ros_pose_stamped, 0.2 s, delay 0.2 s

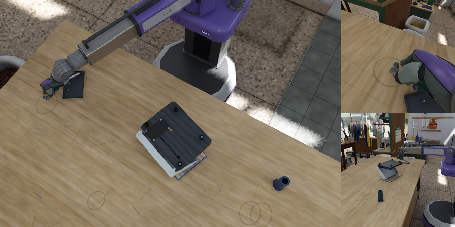R 798 -348 29, 43 16 -89, 2 -99 -17, 0, tips 36 64 103, 18 32 74, 6 29 74, -8 26 68, -19 27 69. Base. Camera 1023 477 1300, -33 -22 -92, -53 85 -2
pose: {position: {x: 0.7976, y: -0.3483, z: 0.0292}, orientation: {x: -0.972, y: 0.008, z: -0.220, w: 0.085}}
gripper: {position: 0.0000}
thumb: {thumb_x: 0.0357, thumb_y: 0.0645, thumb_z: 0.1025}
index: {index_x: 0.0183, index_y: 0.0320, index_z: 0.0744}
middle: {middle_x: 0.0059, middle_y: 0.0288, middle_z: 0.0742}
ring: {ring_x: -0.0084, ring_y: 0.0261, ring_z: 0.0683}
little: {little_x: -0.0195, little_y: 0.0274, little_z: 0.0687}
base: {forward: 0.0000, left: 0.0000, turn_left: 0.000}

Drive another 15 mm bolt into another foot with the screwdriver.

pose: {position: {x: 0.7976, y: -0.3555, z: 0.0181}, orientation: {x: -0.980, y: 0.029, z: -0.185, w: 0.071}}
thumb: {thumb_x: 0.0348, thumb_y: 0.0659, thumb_z: 0.1017}
index: {index_x: 0.0186, index_y: 0.0314, index_z: 0.0733}
middle: {middle_x: 0.0060, middle_y: 0.0288, middle_z: 0.0738}
ring: {ring_x: -0.0089, ring_y: 0.0260, ring_z: 0.0644}
little: {little_x: -0.0183, little_y: 0.0265, little_z: 0.0517}
base: {forward: 0.0001, left: 0.0000, turn_left: 0.000}
